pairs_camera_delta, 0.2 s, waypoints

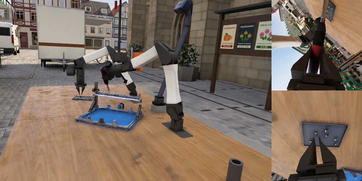R -423 22 1539, -4 98 21, 97 -1 26, 13. L -207 -93 1331, -83 8 55, -31 76 -57, 31. Camera 408, 5 -98 -21

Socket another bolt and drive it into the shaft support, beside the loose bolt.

R: position x=-1 y=+6 z=+1 rotation rx=+0.0 ry=-0.4 rz=+0.1 grip=+1 | L: position x=+0 y=+0 z=+0 grip=-10
